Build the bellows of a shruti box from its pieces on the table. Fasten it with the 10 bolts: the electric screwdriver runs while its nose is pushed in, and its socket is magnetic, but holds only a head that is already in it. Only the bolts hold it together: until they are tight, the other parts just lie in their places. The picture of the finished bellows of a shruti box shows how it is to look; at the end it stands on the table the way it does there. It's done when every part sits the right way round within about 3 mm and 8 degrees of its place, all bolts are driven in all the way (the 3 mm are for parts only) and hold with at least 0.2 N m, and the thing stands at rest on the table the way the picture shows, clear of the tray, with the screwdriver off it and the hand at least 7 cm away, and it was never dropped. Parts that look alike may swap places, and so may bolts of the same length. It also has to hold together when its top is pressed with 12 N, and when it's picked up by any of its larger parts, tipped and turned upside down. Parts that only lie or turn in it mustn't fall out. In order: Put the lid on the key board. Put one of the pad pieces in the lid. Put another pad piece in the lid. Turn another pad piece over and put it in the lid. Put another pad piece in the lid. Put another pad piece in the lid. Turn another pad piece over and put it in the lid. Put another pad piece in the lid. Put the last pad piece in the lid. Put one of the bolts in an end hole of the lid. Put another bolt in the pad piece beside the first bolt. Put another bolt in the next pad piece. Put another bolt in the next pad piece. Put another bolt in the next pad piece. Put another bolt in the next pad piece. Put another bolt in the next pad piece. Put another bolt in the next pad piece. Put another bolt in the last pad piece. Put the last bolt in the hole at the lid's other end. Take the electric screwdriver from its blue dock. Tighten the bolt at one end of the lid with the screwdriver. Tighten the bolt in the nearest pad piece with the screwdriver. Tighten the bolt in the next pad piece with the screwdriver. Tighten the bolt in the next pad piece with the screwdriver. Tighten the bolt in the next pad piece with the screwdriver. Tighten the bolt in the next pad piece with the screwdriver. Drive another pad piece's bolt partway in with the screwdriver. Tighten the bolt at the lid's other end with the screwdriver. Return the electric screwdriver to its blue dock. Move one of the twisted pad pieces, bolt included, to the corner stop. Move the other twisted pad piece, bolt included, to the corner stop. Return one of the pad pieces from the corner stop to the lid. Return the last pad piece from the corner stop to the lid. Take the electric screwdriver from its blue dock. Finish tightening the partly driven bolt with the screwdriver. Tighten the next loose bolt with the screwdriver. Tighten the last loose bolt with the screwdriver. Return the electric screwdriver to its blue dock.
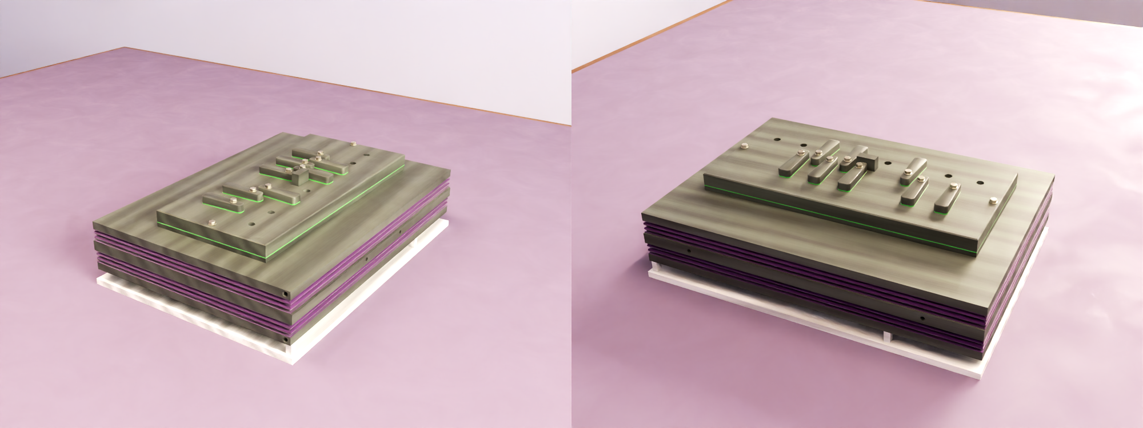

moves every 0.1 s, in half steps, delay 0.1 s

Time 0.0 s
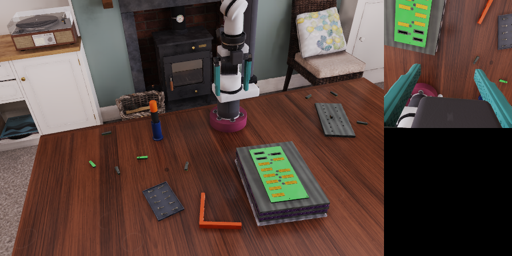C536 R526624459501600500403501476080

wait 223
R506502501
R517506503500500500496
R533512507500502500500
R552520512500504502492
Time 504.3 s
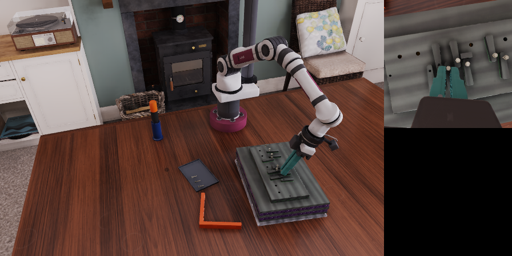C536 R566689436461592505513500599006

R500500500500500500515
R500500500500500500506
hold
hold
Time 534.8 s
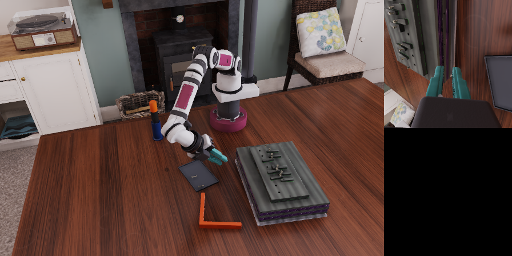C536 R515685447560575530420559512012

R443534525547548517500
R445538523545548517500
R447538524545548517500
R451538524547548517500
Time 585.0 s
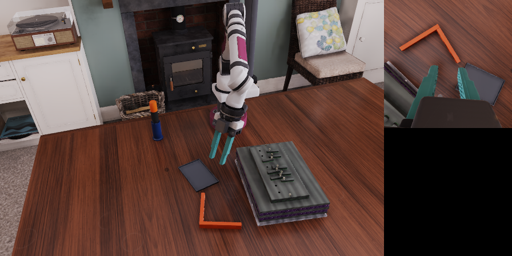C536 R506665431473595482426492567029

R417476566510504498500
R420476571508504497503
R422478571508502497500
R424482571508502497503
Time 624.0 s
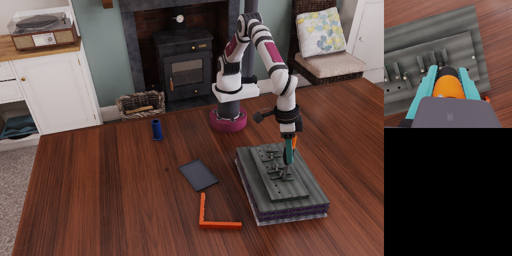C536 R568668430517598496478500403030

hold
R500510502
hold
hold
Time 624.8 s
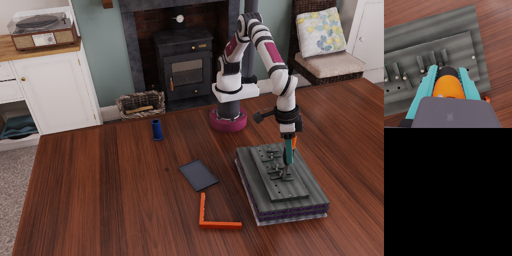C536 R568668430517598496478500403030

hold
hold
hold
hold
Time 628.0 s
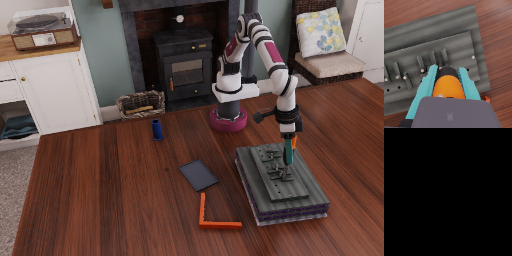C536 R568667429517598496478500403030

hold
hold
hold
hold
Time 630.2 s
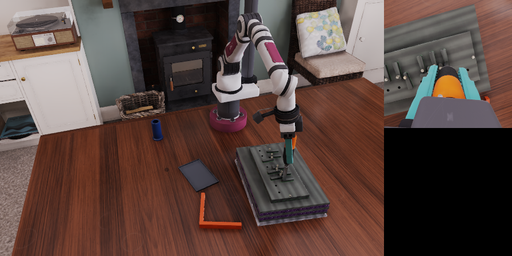C536 R568667429517598496478500403030

hold
hold
hold
hold
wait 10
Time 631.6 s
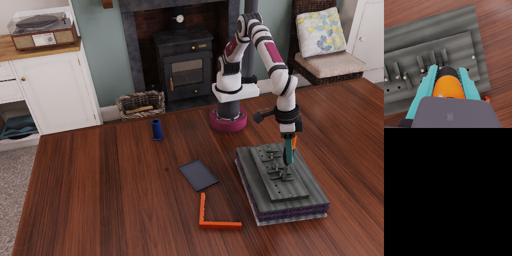C536 R568667429517598496478500403030

hold
hold
hold
hold
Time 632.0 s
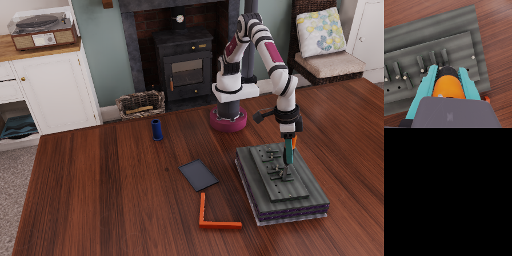C536 R568667429517598496478500403030

hold
hold
hold
hold
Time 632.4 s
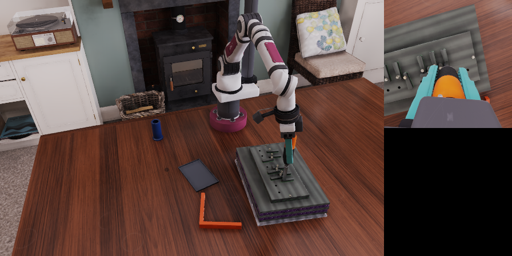C536 R568667429517598496478500403030

hold
hold
hold
hold
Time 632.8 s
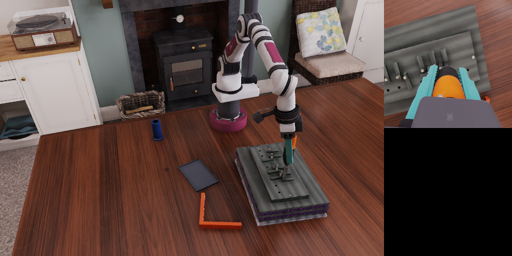C536 R568667429517598496478500403030

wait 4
R500498500
R500488500
R498480502
R493474509
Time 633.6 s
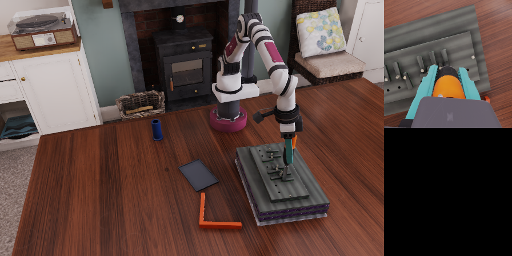C536 R568666430517598496478500403030

R490480514
R489492518
R490502516
R495506509
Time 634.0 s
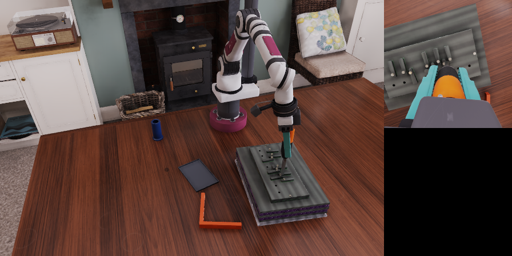C536 R566663433517598496478500403030

R498506502
R500508502
R500506502
R500504500
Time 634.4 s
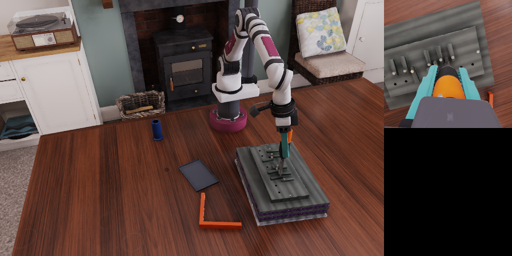C536 R566665434517598496478500403030

R500504498
R502506498
R502508498
hold
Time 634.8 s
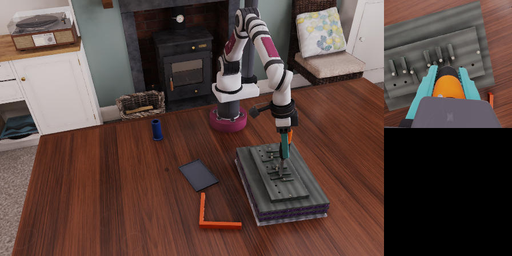C536 R566666433518598496478500403030

R498506498
R498508500
hold
R500504500
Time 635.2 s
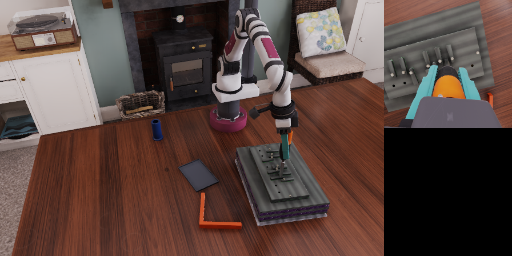C536 R566666433517598496478500403030

R500502500
hold
R500500500
R500498500
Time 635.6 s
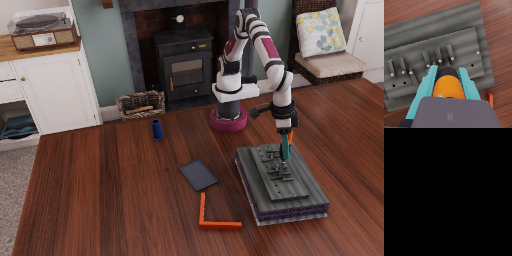C536 R566666433517598496478500403030

hold
hold
hold
hold
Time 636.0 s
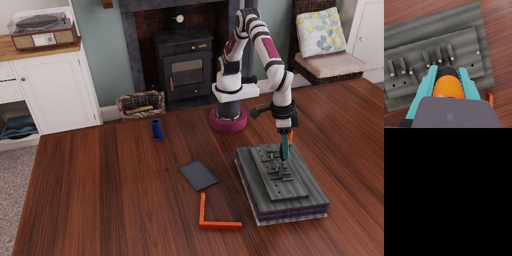C536 R566666433517598496478500403030

hold
hold
hold
hold
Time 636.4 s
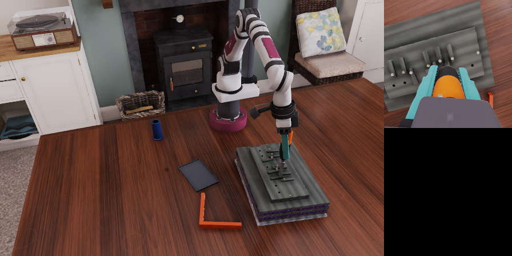C536 R566666433517598496478500403030

hold
hold
R500502500
R500504500
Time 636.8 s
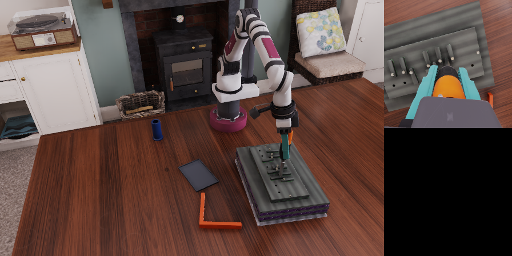C536 R566666433517598496478500403030

R500508500
R500512500
R500512502
R500510502
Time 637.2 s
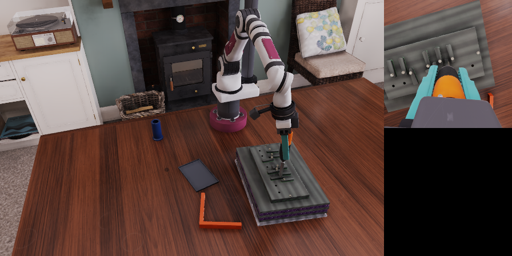C536 R566667433517598496478500403030

R500510500
R500510500
hold
R500510502
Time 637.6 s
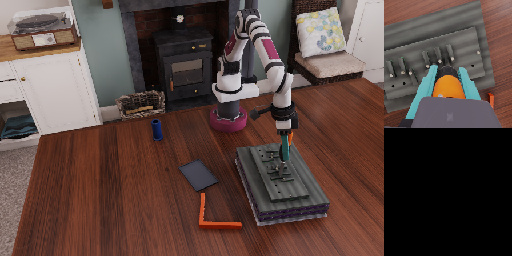C536 R566667433517598496478500403030

hold
hold
R500510500
hold
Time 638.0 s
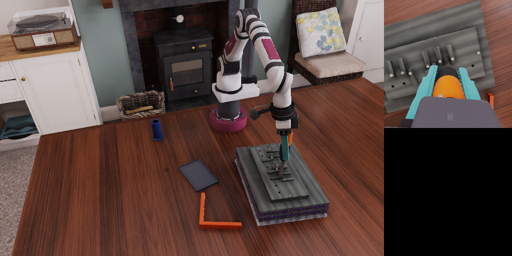C536 R566667433517598496478500403030

hold
hold
R502510502
hold
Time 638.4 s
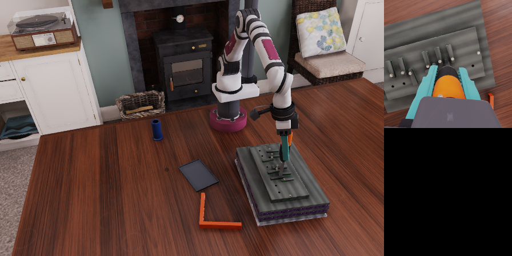C536 R566667433517599496478500403030

R500510500
R500510500
hold
hold
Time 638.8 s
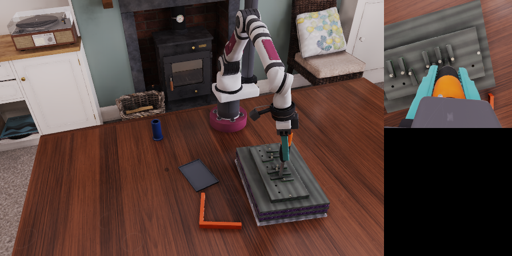C536 R566667433517599496478500403030

R500510502
hold
R500512500
hold
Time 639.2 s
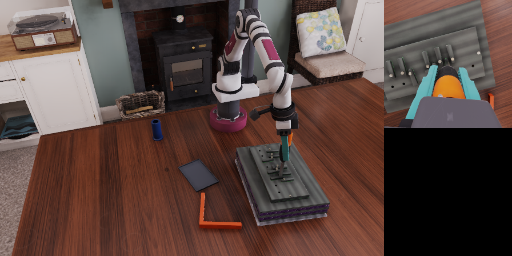C536 R566668433517598496478500403030

hold
hold
hold
hold
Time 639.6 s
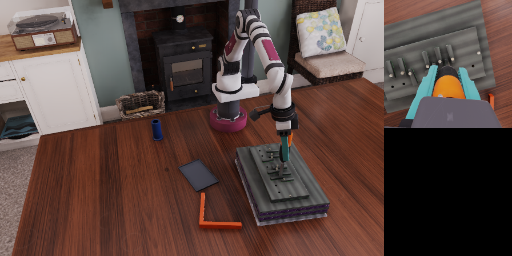C536 R566668433517598496478500403030

hold
hold
hold
R498510500
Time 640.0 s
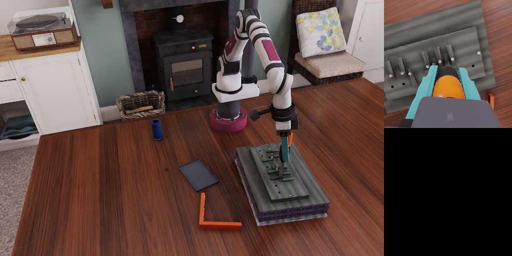C536 R566668433517598496478500403030

hold
R500510500
R500510500
hold
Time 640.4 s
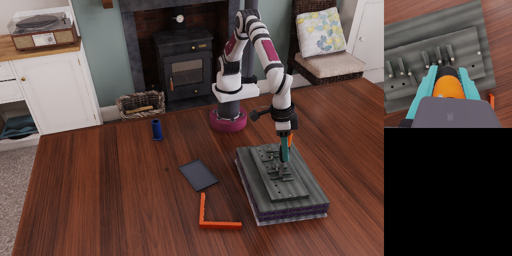C536 R566668433517598496478500403030

hold
hold
hold
hold
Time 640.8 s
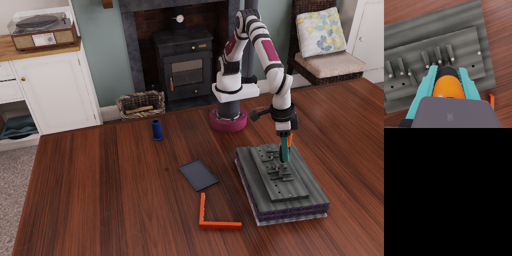C536 R566668433517598496478500403030

hold
hold
hold
hold
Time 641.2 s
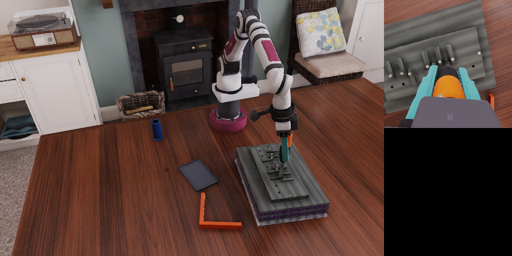C536 R566668433517598496478500403030

R500508500
R500510500
hold
hold
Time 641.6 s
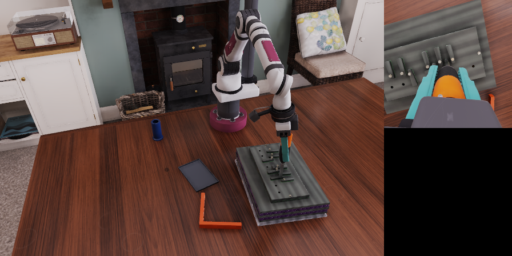C536 R566668433517598496479500402030

hold
hold
hold
hold
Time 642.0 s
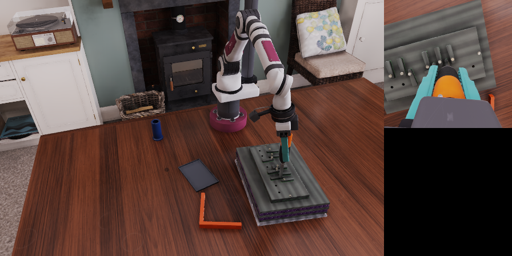C536 R566668433517598496478500403030

R500504500
R500500500
R498498502
R498500502
R498500500
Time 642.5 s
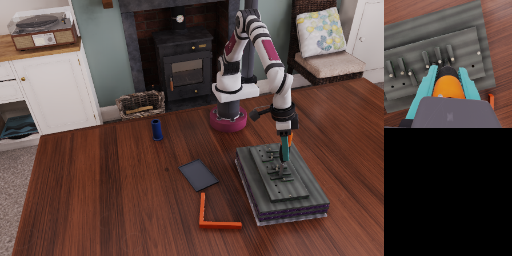C536 R566667433517598496478500402030

hold
hold
hold
hold
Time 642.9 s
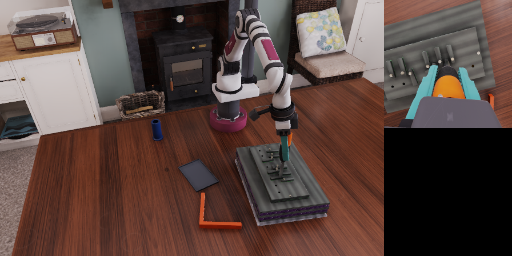C536 R566667433518598496478500402030

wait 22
R500498500
R500490500
R502482502
R505476509
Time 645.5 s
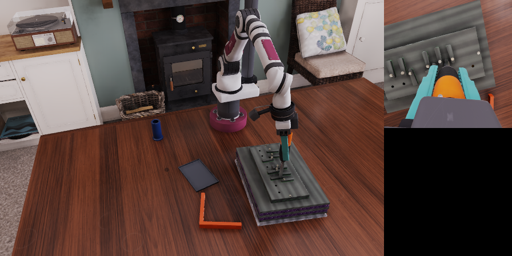C536 R566666433517598496478500403030

R508478515
R509490517
R507502517
R504504510
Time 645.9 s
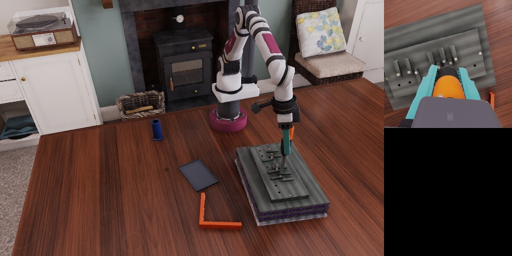C536 R568664436517598496478500403030

R501506504
R500506502
R500506502
R498504500
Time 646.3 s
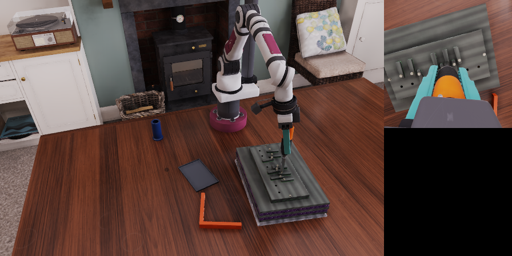C536 R568665437517598496478500403030

R498504500
R496502501
R496504499
R498504498
